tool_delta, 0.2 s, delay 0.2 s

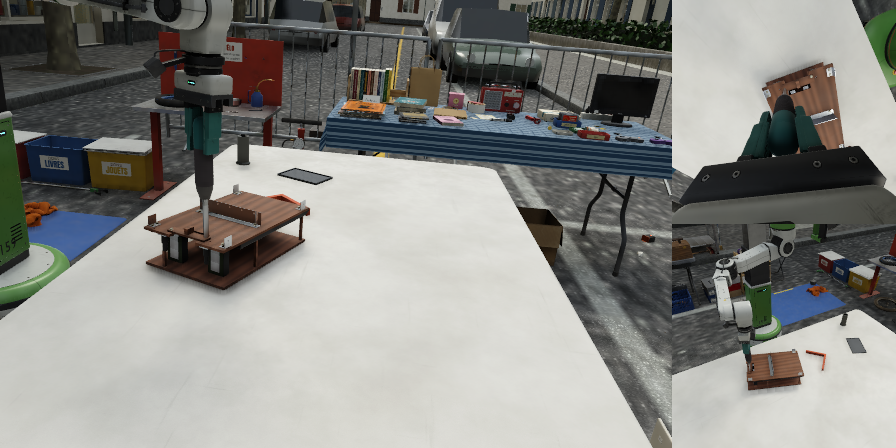R -218 239 955, -2 100 -2, -81 -1 59, 32. Base. Camera 1266, 2 36 93, 100 -7 0

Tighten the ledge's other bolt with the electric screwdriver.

R500500503501501500468
